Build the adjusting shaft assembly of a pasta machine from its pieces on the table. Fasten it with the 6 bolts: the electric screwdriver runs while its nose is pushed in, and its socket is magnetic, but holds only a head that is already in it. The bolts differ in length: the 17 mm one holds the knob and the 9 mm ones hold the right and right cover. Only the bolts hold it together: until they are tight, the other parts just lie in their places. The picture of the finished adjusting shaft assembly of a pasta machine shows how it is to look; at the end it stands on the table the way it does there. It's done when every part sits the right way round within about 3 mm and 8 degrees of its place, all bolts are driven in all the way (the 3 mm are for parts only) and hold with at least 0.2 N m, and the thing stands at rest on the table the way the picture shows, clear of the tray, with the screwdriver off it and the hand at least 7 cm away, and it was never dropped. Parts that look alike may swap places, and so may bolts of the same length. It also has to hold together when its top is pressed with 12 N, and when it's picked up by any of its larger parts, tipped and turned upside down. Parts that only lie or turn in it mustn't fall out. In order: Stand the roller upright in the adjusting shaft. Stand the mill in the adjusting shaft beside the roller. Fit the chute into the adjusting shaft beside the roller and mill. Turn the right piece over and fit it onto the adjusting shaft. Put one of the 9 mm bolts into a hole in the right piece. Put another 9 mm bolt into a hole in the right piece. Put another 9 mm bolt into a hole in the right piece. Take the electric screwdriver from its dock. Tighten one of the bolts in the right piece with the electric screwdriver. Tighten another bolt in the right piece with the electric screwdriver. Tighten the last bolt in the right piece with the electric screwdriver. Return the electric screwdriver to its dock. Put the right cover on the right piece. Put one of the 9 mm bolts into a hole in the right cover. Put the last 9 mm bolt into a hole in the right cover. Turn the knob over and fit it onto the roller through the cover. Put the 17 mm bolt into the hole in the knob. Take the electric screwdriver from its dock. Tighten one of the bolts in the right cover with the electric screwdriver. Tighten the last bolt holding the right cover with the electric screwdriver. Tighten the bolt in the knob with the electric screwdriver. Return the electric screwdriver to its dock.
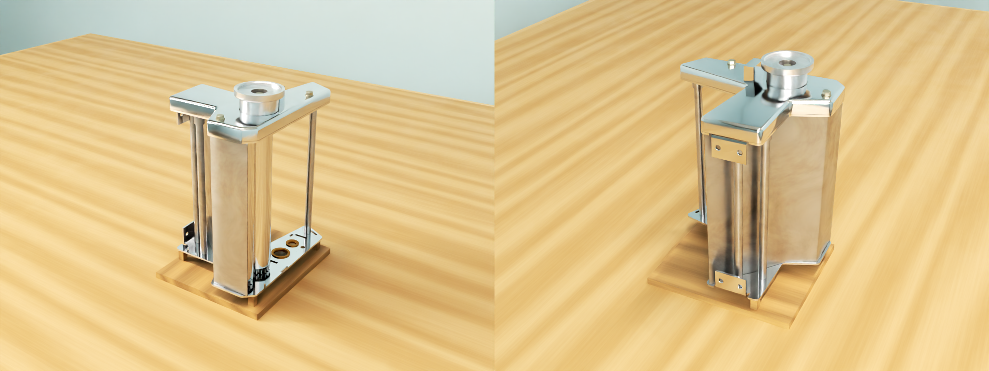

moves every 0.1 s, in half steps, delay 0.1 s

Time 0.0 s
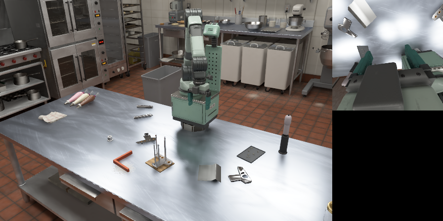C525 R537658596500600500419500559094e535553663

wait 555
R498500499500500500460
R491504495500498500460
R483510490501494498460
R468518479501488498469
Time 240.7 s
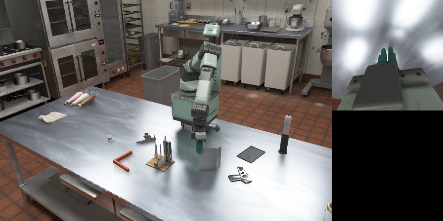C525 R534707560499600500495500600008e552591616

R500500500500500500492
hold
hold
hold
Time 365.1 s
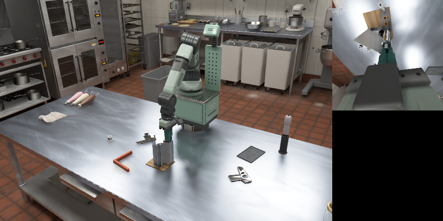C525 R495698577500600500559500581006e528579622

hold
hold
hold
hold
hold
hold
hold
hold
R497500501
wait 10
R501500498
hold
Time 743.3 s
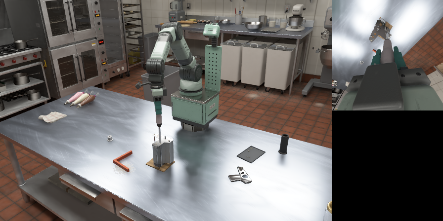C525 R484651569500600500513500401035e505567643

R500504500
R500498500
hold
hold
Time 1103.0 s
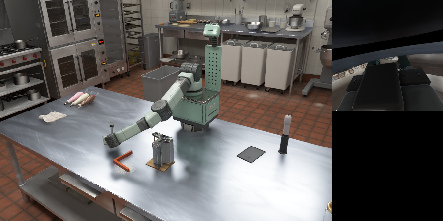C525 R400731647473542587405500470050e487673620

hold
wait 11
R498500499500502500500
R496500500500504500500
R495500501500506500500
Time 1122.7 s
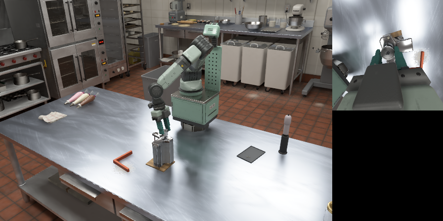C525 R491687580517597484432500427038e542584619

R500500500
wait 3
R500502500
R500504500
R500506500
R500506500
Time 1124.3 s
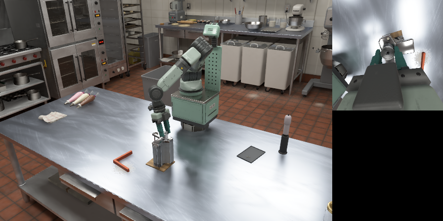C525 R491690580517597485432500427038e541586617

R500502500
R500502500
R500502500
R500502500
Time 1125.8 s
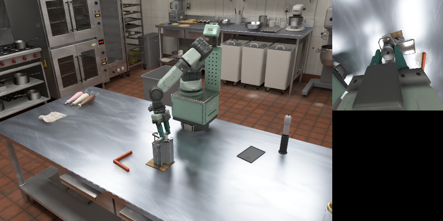C525 R491692580517597484432500427038e541587617

R500504500
hold
R502502501
R502504501
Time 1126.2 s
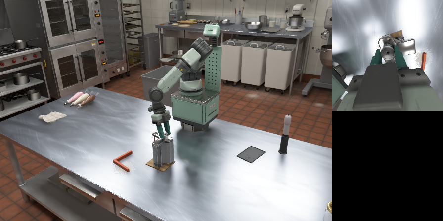C525 R491692580517597484432500427038e541587616

R500504500
R500504500
R500500500
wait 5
R500500500500498500500
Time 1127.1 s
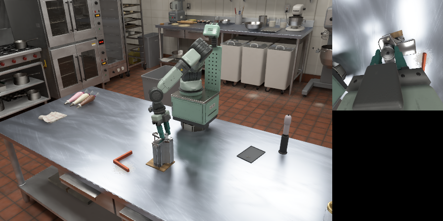C525 R491693580517597484432500427038e541587616

R500500500500494500500
R500502500498490499500
R500504500
R500504500500498500500
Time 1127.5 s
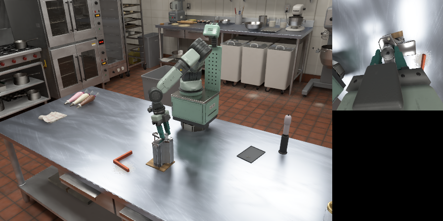C525 R491693580519597485435501424038e540587616

R500504500500506500500
R500502500499510502500
R500502500499512502500
R500502500500512500500
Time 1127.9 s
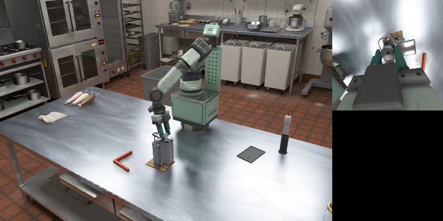C525 R491693580517597484432500427038e540587616

hold
hold
R500502500500494500500
R502502501500490500500
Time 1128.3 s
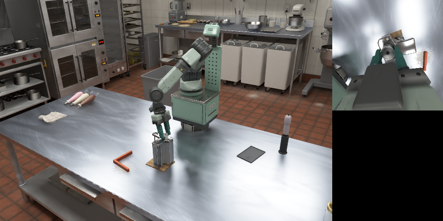C525 R491693580517597483429500430038e541587617

hold
hold
hold
hold
Re471480514
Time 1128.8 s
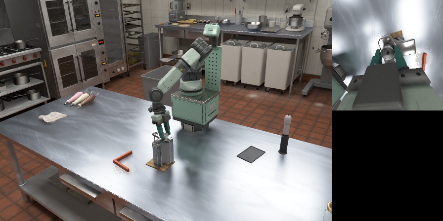C525 R491693580517597483432500427038e540587616

hold
hold
hold
hold
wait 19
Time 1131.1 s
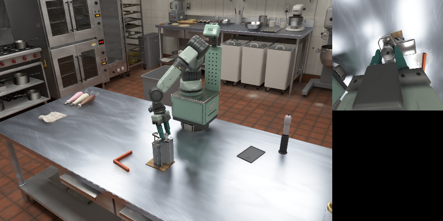C525 R491693580517597484432500427038e537584618

hold
hold
hold
hold
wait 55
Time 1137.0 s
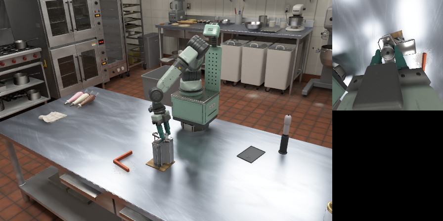C525 R491693580517597484432500427038e537584618

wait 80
R500504500500500500515
R500504500500500500508
hold
hold
R500498500
R500494500
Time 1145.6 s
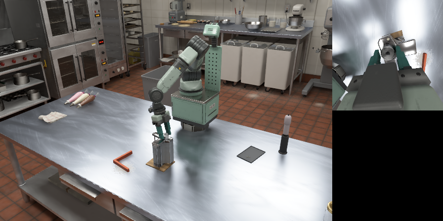C525 R491693580517597484432500427046e537584618

R499486502
R499474502
R503466499500502500465
R513466498496508500500
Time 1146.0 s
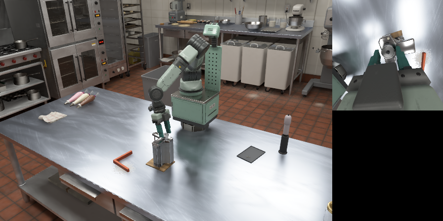C525 R491690580518597483432500427046e537582620

R527470497491514499500
R540486495487520499500
R549502496484526500500
R553512496482530499500
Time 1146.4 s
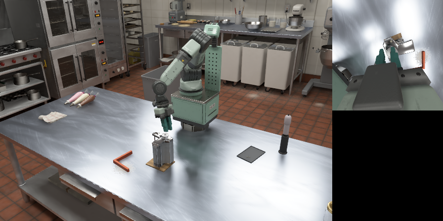C525 R496684580516596476425496434012e542576625

R553516496481530496500
R554518499482532495500
R554518499485532494500
R552518498486532492500e535502506
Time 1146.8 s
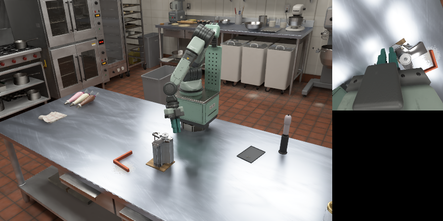C525 R508688579510591460411490455011e546572631

R551518499484534491500
R551516499485534489500
R549516498488534489500
R547516499489534487500
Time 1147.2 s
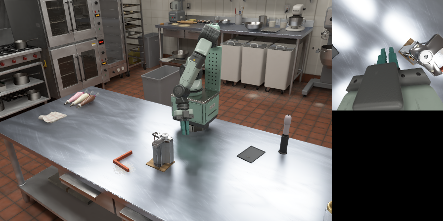C525 R520692579505586448402493479011e555573632

R548516500489534487500
R548514500492534486500e558520508
R548516500492532486500
R548516500493534484500
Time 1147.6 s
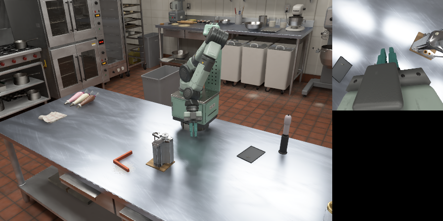C525 R530695579499581442400502505011e566576633

R546516501495534485500
R546516501496532484500
R546518503496532484500
R545518503497534485500
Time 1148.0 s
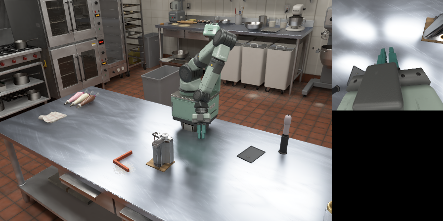C525 R540699579493579439406514530011e576580636

R545516503498534483500
R546516501500532484500
R545518503500532484500
R545518503503534483500
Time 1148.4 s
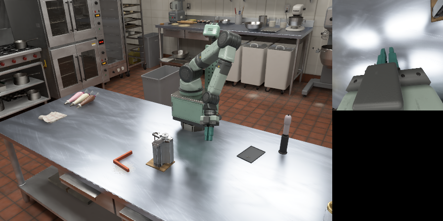C525 R550702579487580441419526552011e583582639

R545518503503534483500
R545518503504532484500
R545518505504532484500
R545518505506534485500
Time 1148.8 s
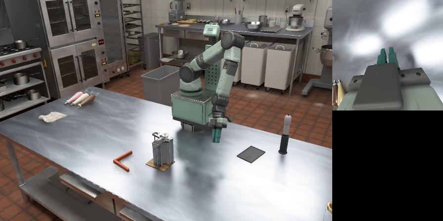C525 R560706580483583446438534571011e588584642

R543518506508532486500
R544516504509532484500
R544516504509532484500
R544518504511532485500
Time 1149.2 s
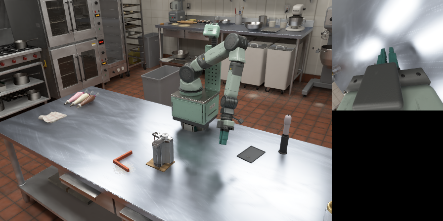C525 R570710581480588456463535586011e593587644

R544518507512532486500
R544516507511532488500
R547516506513532489500e520524502
R543518506516532488500
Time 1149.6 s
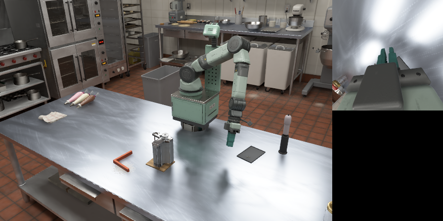C525 R580714583480593468489530595011e598592646

R544518507516532488500
R544516507517530491500
R547516506518530492500
R544518507518530492500
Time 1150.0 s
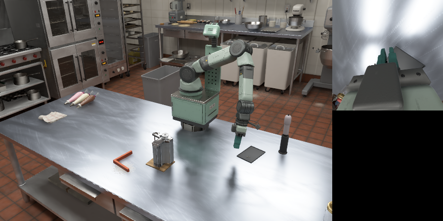C525 R589718584482597485514518597011e601597645

R540520507518528492500
R534522505516524493500
R525524505512516495500
R516522504508510498500
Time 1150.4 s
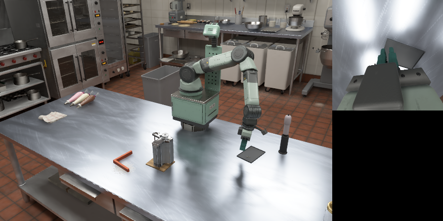C525 R598722586485599501535504594011e603605641

R508516502
hold
hold
hold
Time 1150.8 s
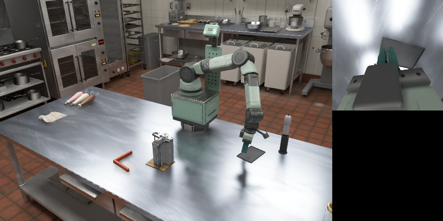C525 R600726586486599505539500592011e603608639

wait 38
R501502498
R501506498
R503512499500502500500
R505518499
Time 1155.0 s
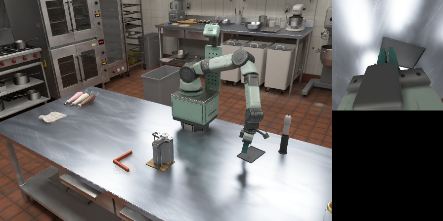C525 R600726586486599505539500592011e603609639

R505522499
R504520498500502500500
R504516498
R503512499
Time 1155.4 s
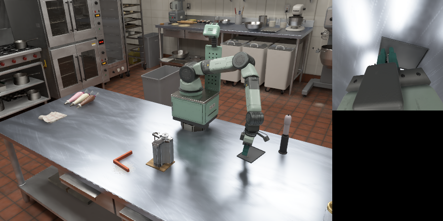C525 R601730586486599505540501592011e604612638

hold
R500502500
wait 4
R501500498
R501504498
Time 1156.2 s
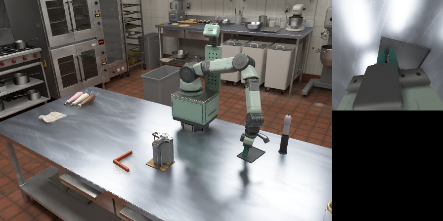C525 R602732586487599505540501591011e604614637

R500506500
R500508500
R500508500
R500508500
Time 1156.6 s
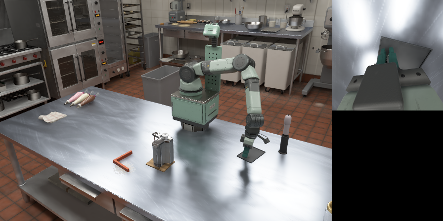C525 R602733585487599505540501591011e604615637

R500508500
R500500500
hold
hold
hold
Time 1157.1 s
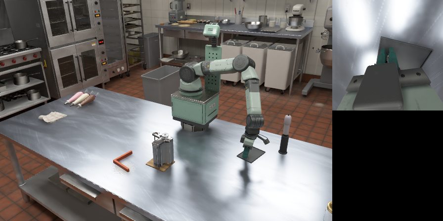C525 R602734585487599505540500591011e604615637

hold
hold
hold
R498500499500500500489
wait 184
R500496500
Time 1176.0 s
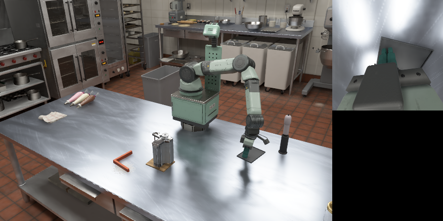C525 R602734585487599505540500591006e604615637

R500488500
R493478500502500501500
R484470500505500503500
R468462500511498509500
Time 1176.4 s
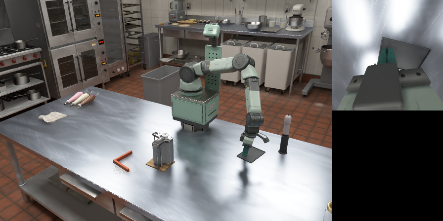C525 R600731585486599506540500591006e604613637

R449458501516498516500
R431460500520500521500
R419462500524498523500
R413462499525498526500
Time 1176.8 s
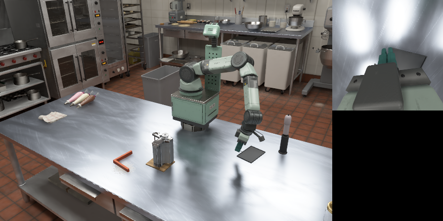C525 R588722585474595519540493591006e602611636

R410460499525498528500
R410460499523498529500
R411458498522498531500
R414460497520498530500
